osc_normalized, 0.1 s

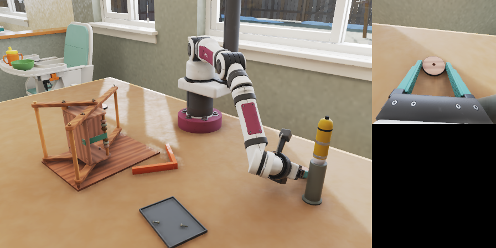R 72 440 773, -88 0 -47, 1 100 0, 63. Camera 865 758 1261, -66 -64 -40, -69 72 0

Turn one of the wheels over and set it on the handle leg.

[-0.001, 0.001, 0.005, 0.000, 0.000, 0.000, -0.49]
